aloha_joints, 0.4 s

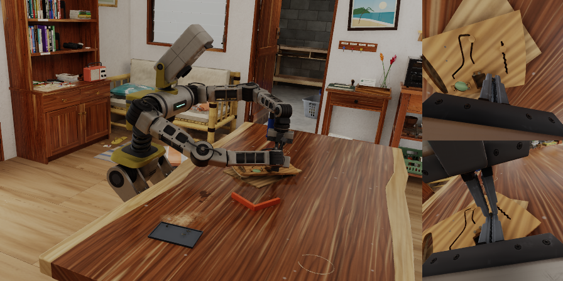R joints 63 -1 -49 40 -73 73 -80, 544 115 60, -16 89 -42, 98 18 0, 2. L joints 98 27 -101 73 -79 82 145, 541 133 81, 1 -7 -100, 98 18 0, 6. Torso joints 283. Base. Camera 888 -1469 669, -37 88 -31, 91 41 6
[1.710, 0.463, -1.766, 1.273, -1.372, 1.432, 2.536, 0.06, 1.105, -0.013, -0.864, 0.692, -1.281, 1.271, -1.399, 0.02, 0.283, 0.000, 0.000, 0.000]

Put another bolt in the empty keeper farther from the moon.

[1.710, 0.463, -1.766, 1.274, -1.373, 1.430, 2.537, 0.00, 1.108, -0.017, -0.864, 0.684, -1.279, 1.280, -1.406, 0.15, 0.283, 0.000, 0.000, 0.000]
